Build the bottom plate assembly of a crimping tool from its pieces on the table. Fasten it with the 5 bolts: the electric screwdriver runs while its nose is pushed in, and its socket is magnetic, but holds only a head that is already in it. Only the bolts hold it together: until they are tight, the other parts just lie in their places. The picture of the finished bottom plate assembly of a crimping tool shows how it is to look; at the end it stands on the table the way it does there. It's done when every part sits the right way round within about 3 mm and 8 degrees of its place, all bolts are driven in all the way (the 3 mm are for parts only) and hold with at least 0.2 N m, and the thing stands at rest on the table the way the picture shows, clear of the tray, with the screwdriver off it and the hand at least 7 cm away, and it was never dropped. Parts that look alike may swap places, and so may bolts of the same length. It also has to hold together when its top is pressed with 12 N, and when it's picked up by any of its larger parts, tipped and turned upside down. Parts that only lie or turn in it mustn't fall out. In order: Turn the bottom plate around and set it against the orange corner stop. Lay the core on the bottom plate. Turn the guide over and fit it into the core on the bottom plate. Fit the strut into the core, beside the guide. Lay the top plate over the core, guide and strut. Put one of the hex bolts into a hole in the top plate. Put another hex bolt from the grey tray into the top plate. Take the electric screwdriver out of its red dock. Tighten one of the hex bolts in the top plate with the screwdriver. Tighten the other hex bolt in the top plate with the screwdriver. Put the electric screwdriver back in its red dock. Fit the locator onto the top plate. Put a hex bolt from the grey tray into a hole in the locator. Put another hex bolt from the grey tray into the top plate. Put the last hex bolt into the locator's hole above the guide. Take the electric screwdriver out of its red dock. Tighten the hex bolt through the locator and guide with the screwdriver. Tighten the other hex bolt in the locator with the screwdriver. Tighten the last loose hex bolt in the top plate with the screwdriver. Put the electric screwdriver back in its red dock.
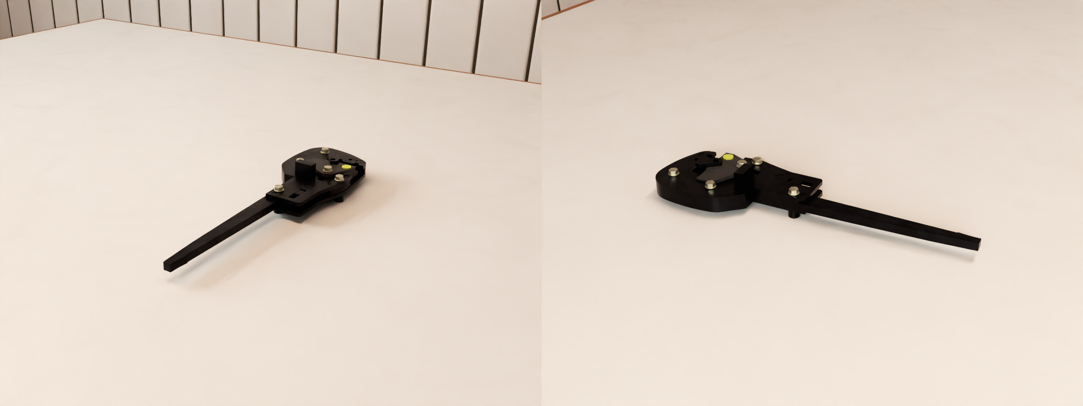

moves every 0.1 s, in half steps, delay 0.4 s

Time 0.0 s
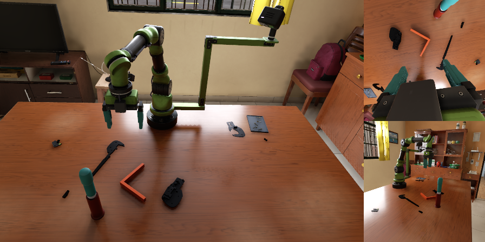C536 R458622408500600500400500496094e476567484

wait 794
R501502498
R508514496500502500500
R519528493500506500500
R533546486500510500500
R545562480500514500500
R552574475500516500500
R556578474500518500500
R559582473500518500500
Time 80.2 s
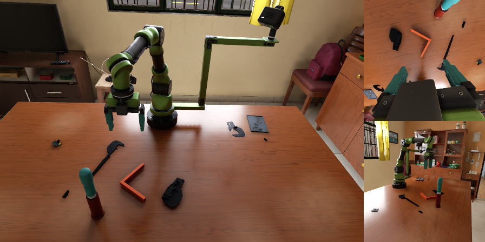C536 R460626407500600500400500499094e476568483

R557582475498518499500
R556582476498520499500
R556582474500520500500
R557584475500518500500
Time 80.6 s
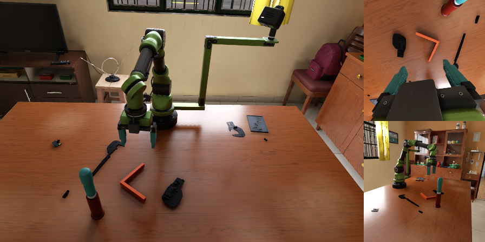C536 R470640403500600501401500510094e478570479

R557584475497518500500
R556580476498518499500
R552572478500516500500
R544560482500512500500
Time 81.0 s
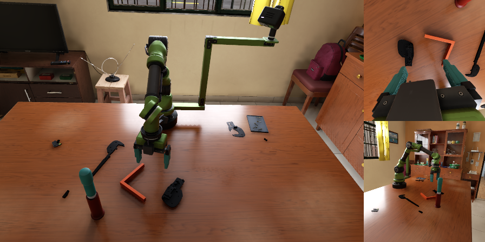C536 R484660396500600501403500526094e483576467

R534548484498510499500
R523534488498508499500
R516522493
R508510496500502500500
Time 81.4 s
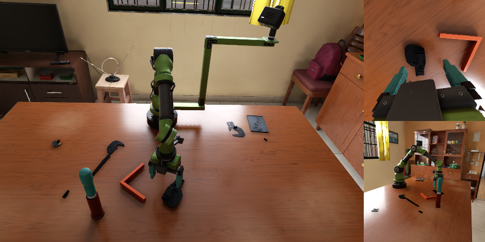C536 R494675392500600501407499537094e487582460

hold
hold
hold
hold
